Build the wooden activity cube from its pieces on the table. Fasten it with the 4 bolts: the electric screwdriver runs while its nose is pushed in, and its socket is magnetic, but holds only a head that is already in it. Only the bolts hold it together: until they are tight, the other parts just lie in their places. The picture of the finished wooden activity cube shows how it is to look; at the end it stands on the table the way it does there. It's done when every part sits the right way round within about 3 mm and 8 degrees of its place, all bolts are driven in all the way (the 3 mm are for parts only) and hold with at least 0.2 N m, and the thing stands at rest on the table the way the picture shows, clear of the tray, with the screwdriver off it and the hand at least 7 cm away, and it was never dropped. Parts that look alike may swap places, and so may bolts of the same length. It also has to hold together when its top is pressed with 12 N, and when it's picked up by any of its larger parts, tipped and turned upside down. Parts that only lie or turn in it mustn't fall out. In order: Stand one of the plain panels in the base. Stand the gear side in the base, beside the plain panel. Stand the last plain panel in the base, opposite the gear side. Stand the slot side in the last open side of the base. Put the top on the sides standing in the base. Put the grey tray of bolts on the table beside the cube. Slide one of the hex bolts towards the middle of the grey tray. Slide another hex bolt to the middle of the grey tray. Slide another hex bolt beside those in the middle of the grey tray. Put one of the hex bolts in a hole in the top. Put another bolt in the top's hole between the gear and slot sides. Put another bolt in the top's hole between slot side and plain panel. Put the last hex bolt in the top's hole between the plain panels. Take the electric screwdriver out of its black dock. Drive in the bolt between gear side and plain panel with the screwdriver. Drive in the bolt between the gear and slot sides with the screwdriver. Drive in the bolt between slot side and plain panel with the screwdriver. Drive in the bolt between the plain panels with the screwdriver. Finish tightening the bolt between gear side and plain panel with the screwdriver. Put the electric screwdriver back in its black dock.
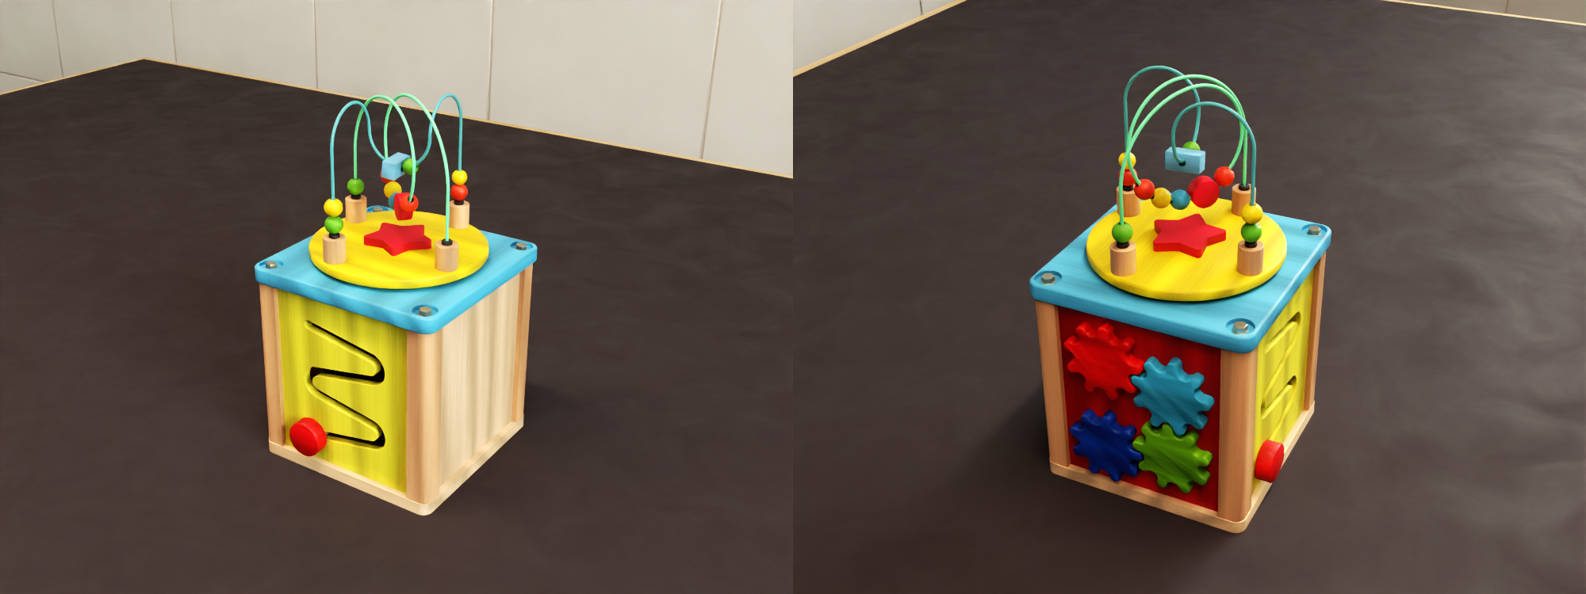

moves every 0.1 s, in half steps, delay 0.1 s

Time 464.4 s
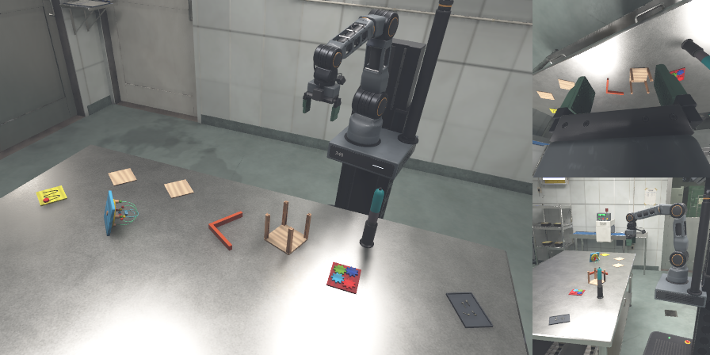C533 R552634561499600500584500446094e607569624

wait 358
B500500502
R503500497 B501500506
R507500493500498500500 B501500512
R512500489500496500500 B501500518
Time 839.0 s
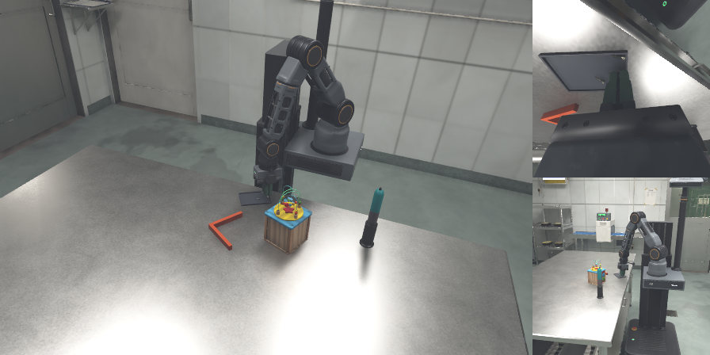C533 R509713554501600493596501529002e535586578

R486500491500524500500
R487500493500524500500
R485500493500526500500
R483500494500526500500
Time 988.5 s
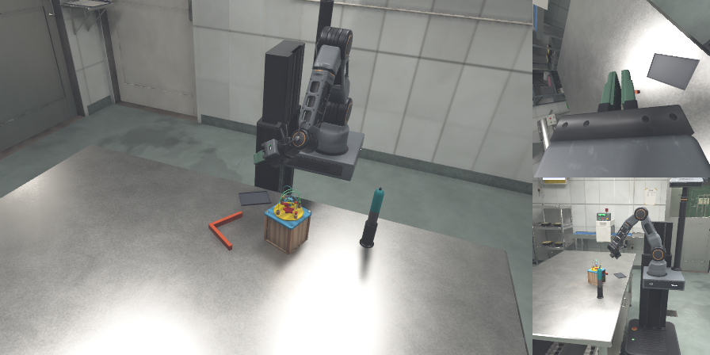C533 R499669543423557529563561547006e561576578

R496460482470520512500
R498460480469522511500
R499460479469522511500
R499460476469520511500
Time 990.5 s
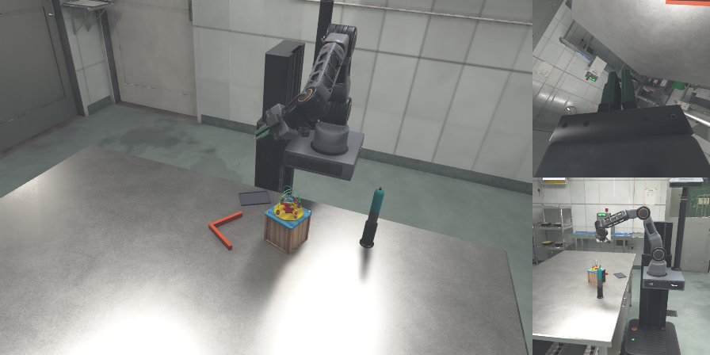C533 R501631510428567519527552419006e564575579

R509478461470524501500
R511482462469524499500
R512484461470524498500
R515486461470524498500
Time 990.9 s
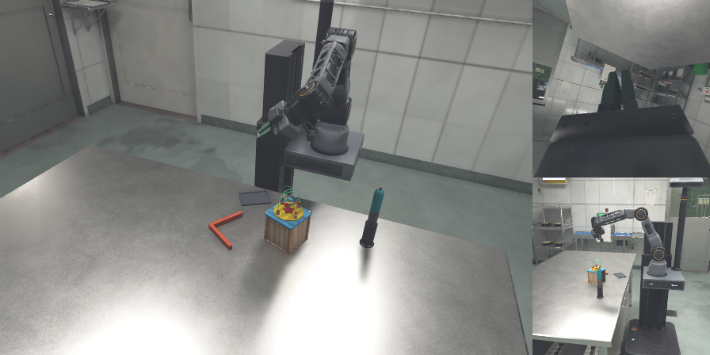C533 R503628503432571517514535407006e563577574

R516488462470524498500
R518490464472524497500
R519492465473526495500
R521496464473526495500
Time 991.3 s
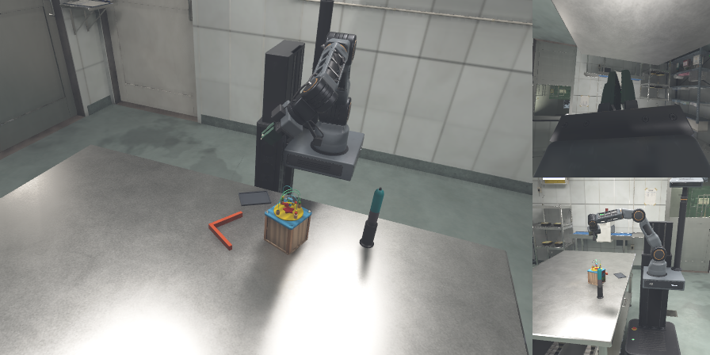C533 R507626495436576514496515401006e563580569

R521502464473528495500
R522504465473528492500
R525510465476528492500
R526516467478530491500
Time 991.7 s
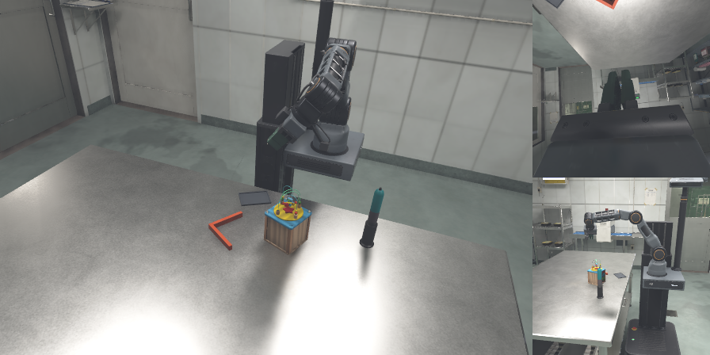C533 R512626488443581511476497403006e563583564

R528522468480532491500
R529528472482532490500
R529536475485534490500
R532542478487534490500
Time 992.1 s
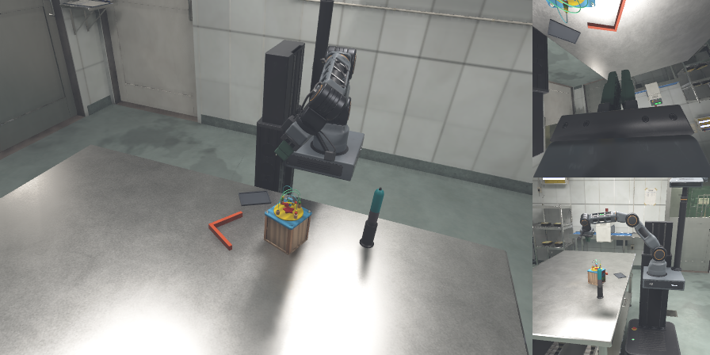C533 R519633481453587513450486415006e562588557

R533552479490534490500
R534558484495536489500
R531572486497536489500
R531586486502536490500
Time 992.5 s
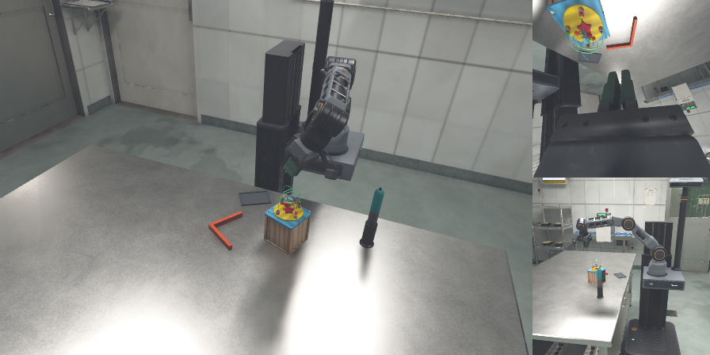C533 R525647478464591521428488431006e562595550

R529596489507530490500
R523600492511522492500
R514602497513516496500
R510602499513510496500
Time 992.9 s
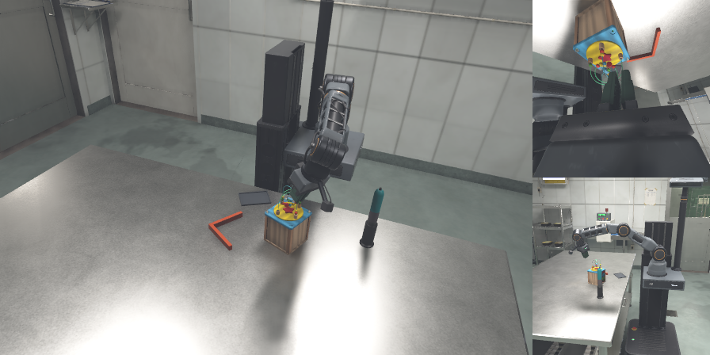C533 R530666476472590532419496442006e561608542

R506588500510504496500
R501570501507502499500
R500552503503500500500
R501544499
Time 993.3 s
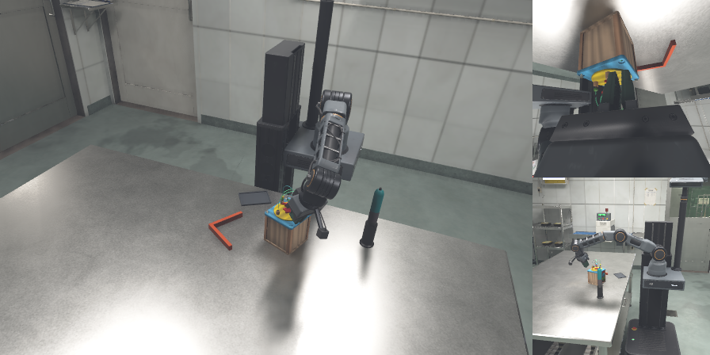C533 R530683476474589538417500444006e560616537

R501528499
hold
hold
R500500500
hold
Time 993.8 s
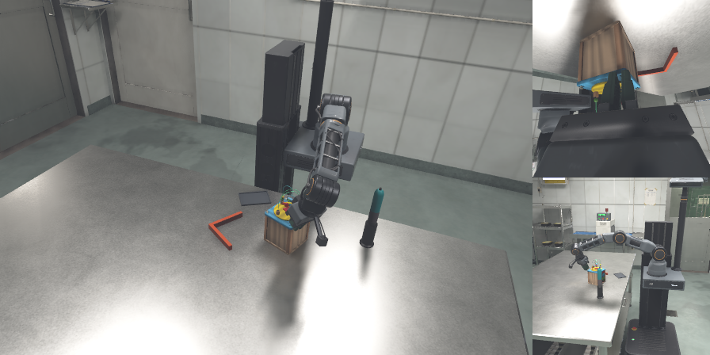C533 R530686476474589538417500444006e560618537

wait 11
R499504501
R499512501
R496518501
R497518500
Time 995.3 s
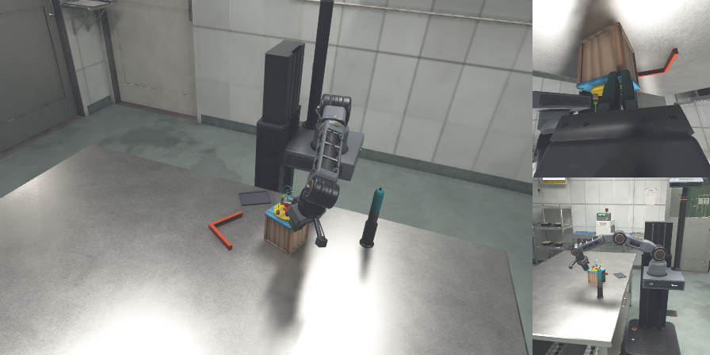C533 R530688476474589538417500444006e560619537

R500512500
R500504500
hold
hold
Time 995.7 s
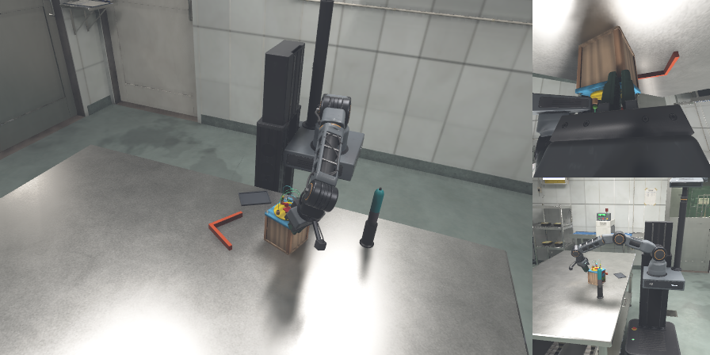C533 R530689476474589538417500444006e559620536

hold
hold
hold
hold
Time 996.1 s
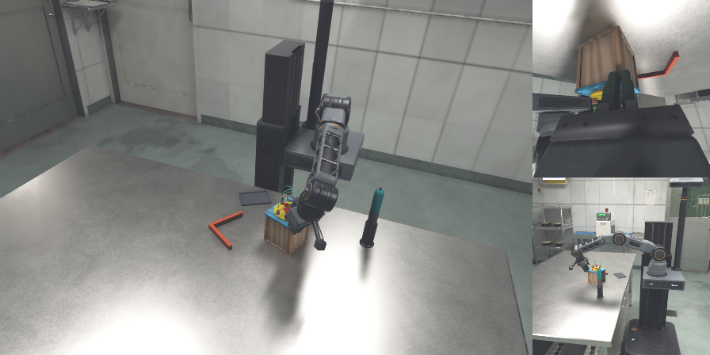C533 R530689476474589538417500444006e559620536

hold
hold
hold
hold
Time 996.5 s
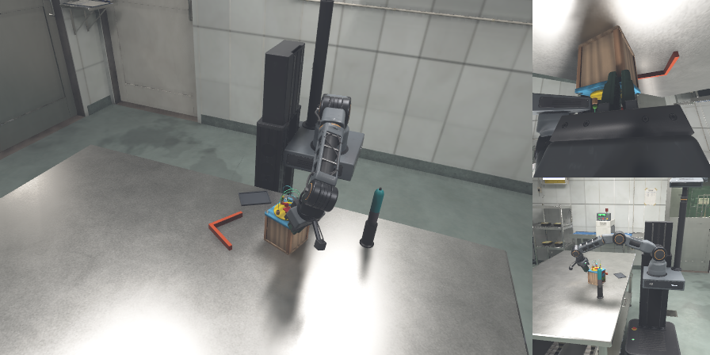C533 R530689476474589538417500444006e559620536

hold
hold
hold
hold
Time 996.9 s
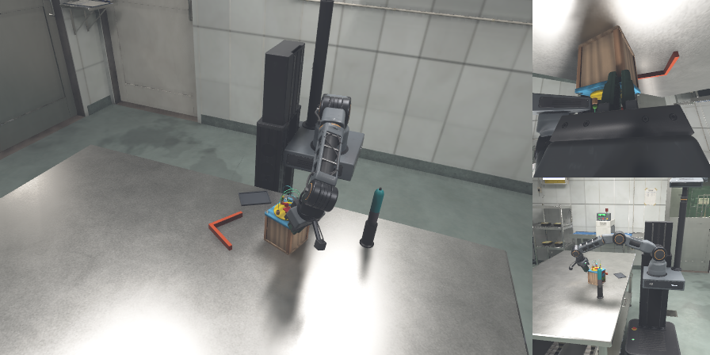C533 R530689476474589538417500444006e559620536

R500502500
R500504500
R500506500
hold
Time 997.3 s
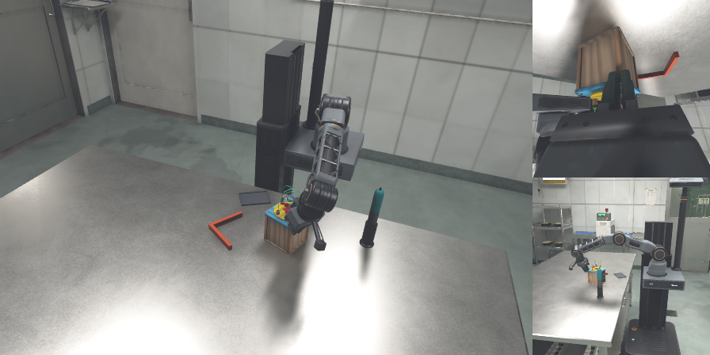C533 R530690476474589538417500444006e559620536

hold
hold
hold
R500500500500500500515
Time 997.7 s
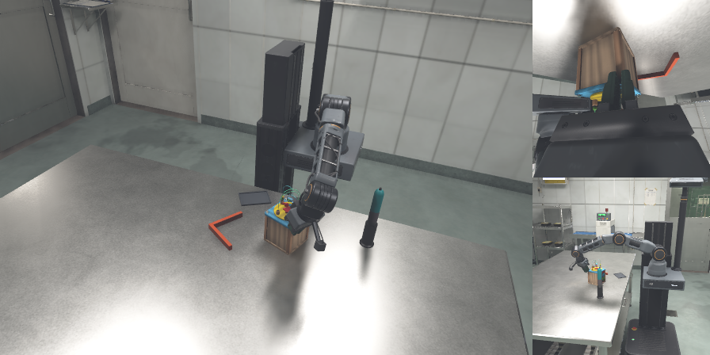C533 R530690476474589538417500444006e559620536

R500500500500500500509
hold
hold
hold
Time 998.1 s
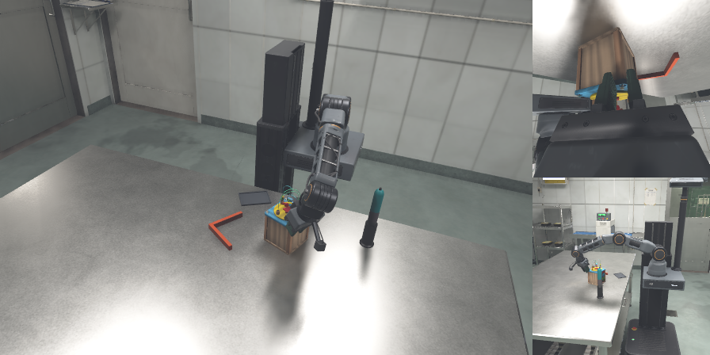C533 R530690476474589538417500444021e559620536

hold
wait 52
R500494500
R503476497
R506456492500500500537
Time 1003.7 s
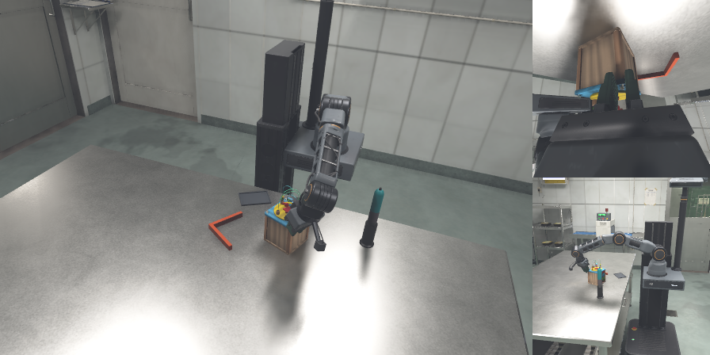C533 R530689476474589538417500444015e559619536

R510440487
R514430486499500499500
R526422489492496494500
R540422495485490490500
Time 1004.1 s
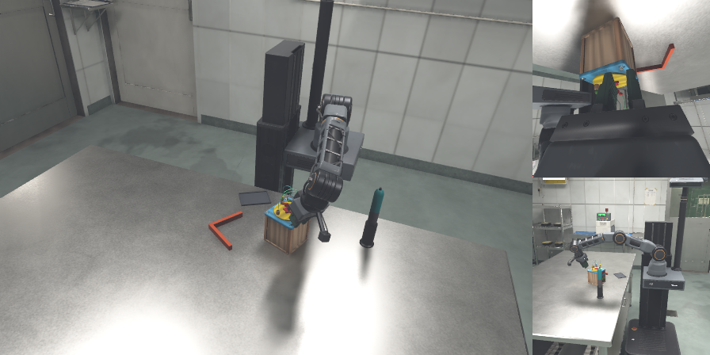C533 R533674473476590535418500443032e561615538

R559428507479486484500
R573438516478484480500
R583450526481482480500
R587460533482482481500
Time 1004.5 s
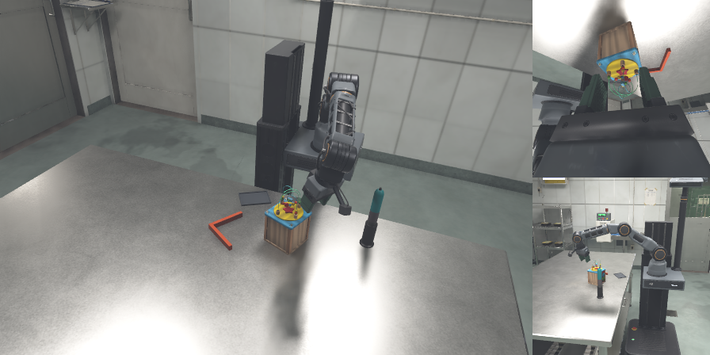C533 R548661476484597519425501433052e567596549

R591466534482482481500
R594470534482482481500
R594476534483482480500
R594484534483484480500
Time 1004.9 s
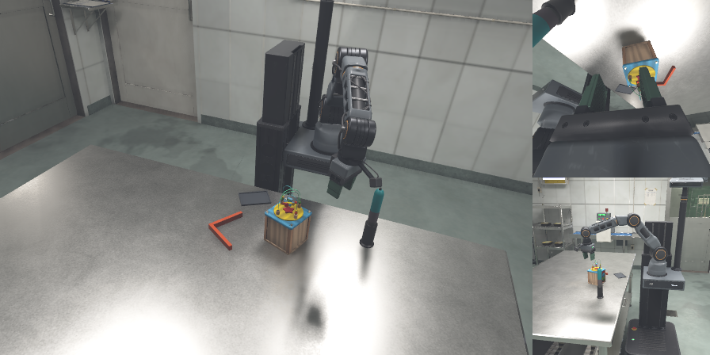C533 R565655483494600506434501425052e573583563

R595490536482484481500
R595496536482484481500
R591504537483486480500
R581514533485490478500
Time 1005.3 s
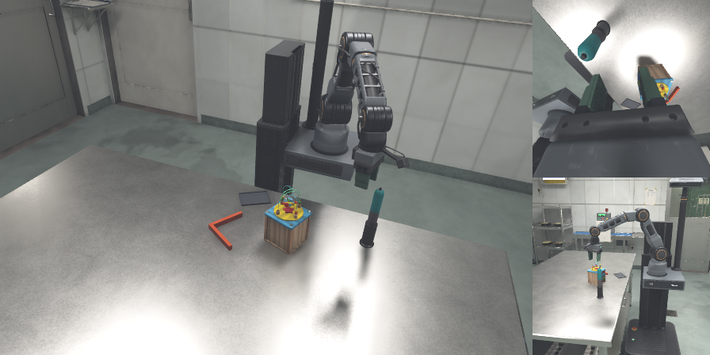C533 R585653490508599493443499418052e577576575

R555522522490496484500
R529524510497498491500
R511516503
hold
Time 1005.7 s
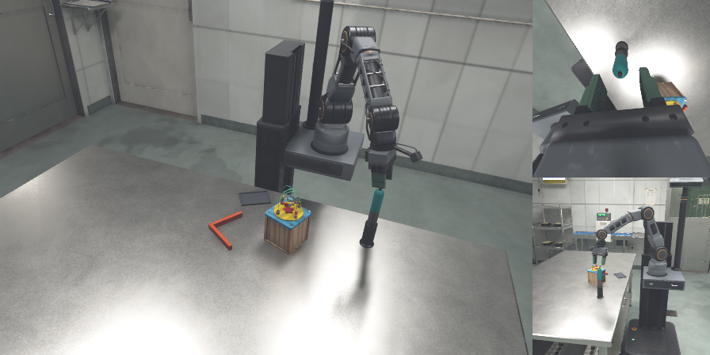C533 R595658494517598488446499416052e578575577

hold
hold
hold
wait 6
R500512500
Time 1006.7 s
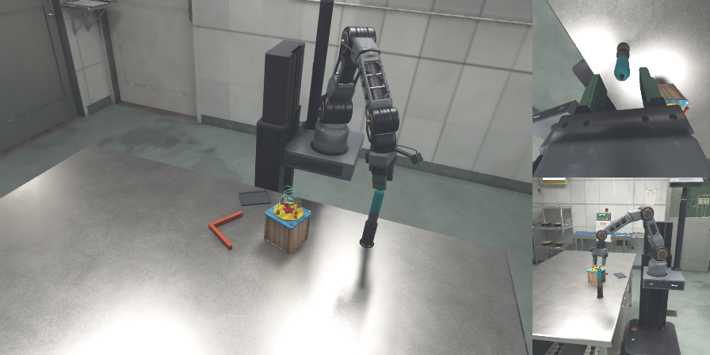C533 R595658494517598488446499416052e578575577

R499528501
R499540501
R500544500
R501548501
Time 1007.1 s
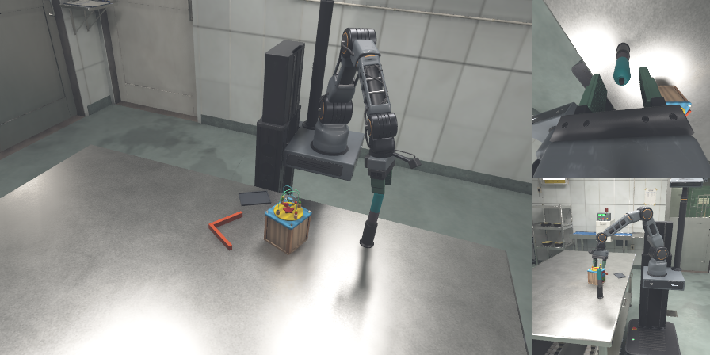C533 R595664495517598488446499416052e578576574

R501550501
R501546501
R500538500
R501524499500500500500
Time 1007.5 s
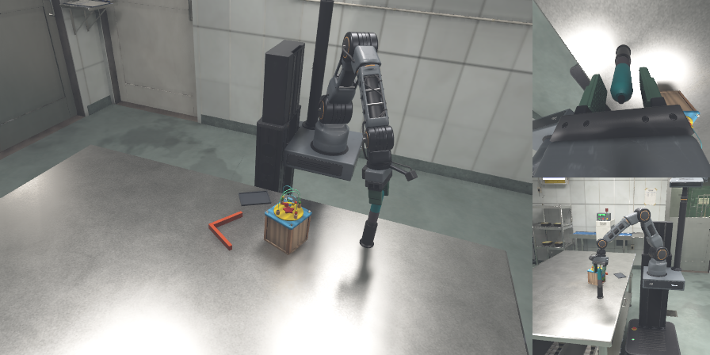C533 R595675495517598488446499416052e579578570

hold
hold
hold
hold
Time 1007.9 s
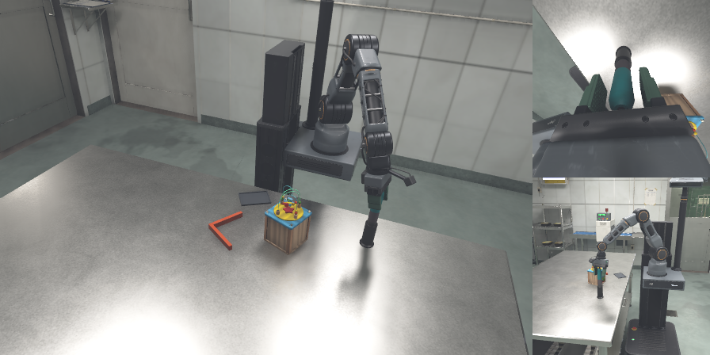C533 R596676495517598488446499416052e579579569

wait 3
R499500499500500500460
R500500500500500500460
R500500500500500500460
R500500500500500500460
R500500500500500500462
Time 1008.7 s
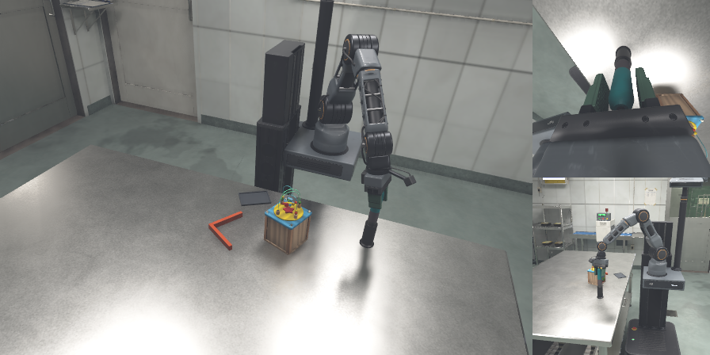C533 R596676495517598488446499416033e579579569

hold
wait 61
R500500500
R499484499
R499464499
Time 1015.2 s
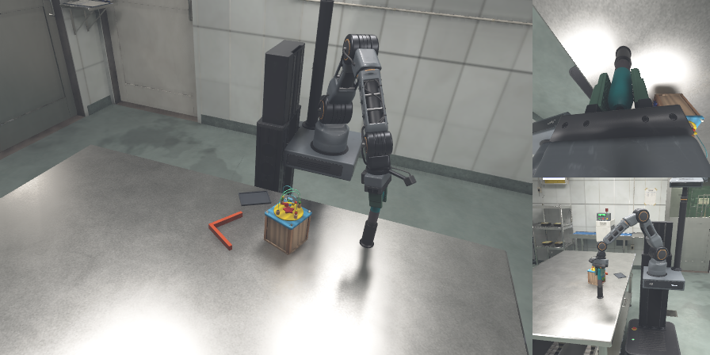C533 R596676495517598488446499416030e579579570

R499440499
R501432501
R501428501
R503430503
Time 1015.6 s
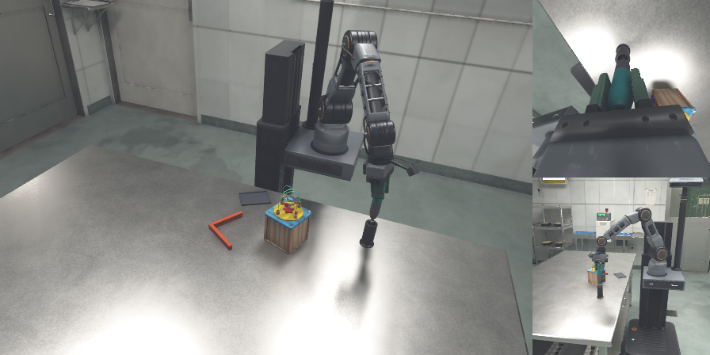C533 R596662495517598488446499416030e578576576

R500430503
R497428500497500500500
R484420498490504498500
R469412497484510498500
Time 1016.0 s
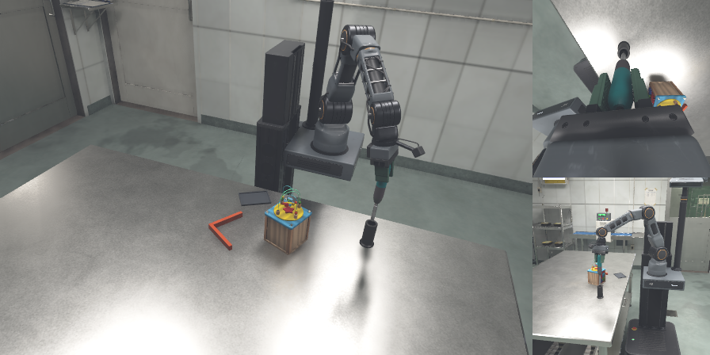C533 R594647495517597485445497416030e577573582

R448412500484518498500
R429420501487522498500
R415432501490526498500
R407446504493528501500
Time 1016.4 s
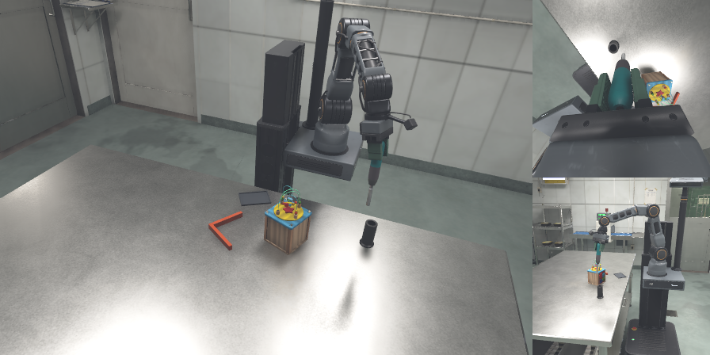C533 R580630495516595473433490426030e574570592

R401464506496530501500
R395476506500532500500
R394498508507532499500
R398522509514532497500
